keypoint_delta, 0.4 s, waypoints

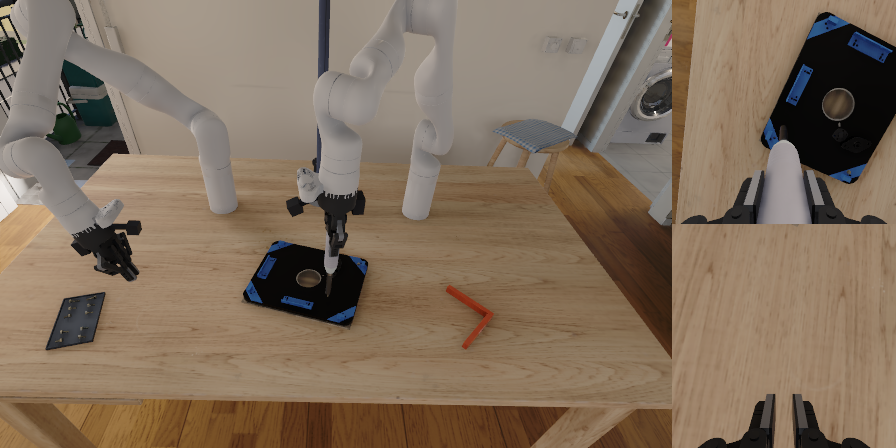R -471 670 605, 34 94 -6, 13 -11 -98, 13. L 13 532 576, -4 100 0, -18 0 98, 30. Camera 783, 2 64 77, 100 -4 0

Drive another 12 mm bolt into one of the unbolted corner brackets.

R448509469431512494437515504 L528536487513501473505501531
